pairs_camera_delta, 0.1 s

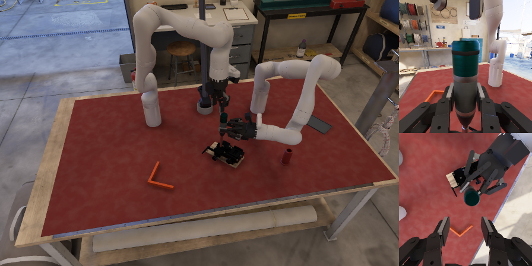R 79 -122 1124, 2 71 70, 50 60 -62, 52. L 116 -29 1218, -98 -13 11, 17 -69 70, 33. Camera 1093, 0 -70 -71

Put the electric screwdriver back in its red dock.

R: position x=-53 y=-2 z=-4 rotation rx=+0.1 ry=+0.0 rz=+0.1 | L: position x=+14 y=-1 z=-2 rotation rx=+0.0 ry=-0.9 rz=-1.3 grip=-33
